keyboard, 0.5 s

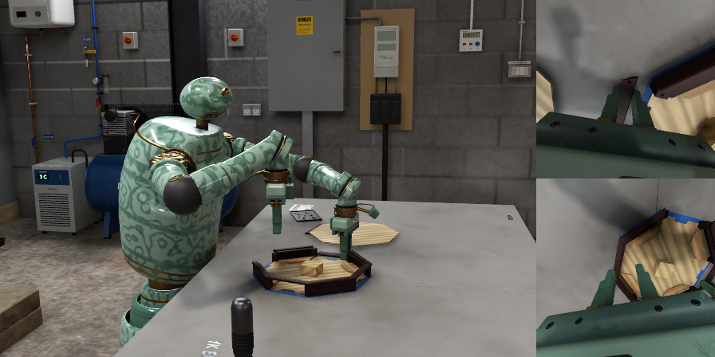R 14 443 1608, -1 100 0, 5 0 100, 33. L 222 601 1855, 0 100 0, -45 0 -89, 21. Base. Camera 1373, 0 19 98, 100 2 0

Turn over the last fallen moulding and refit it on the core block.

L> d2 r28 w4 x1
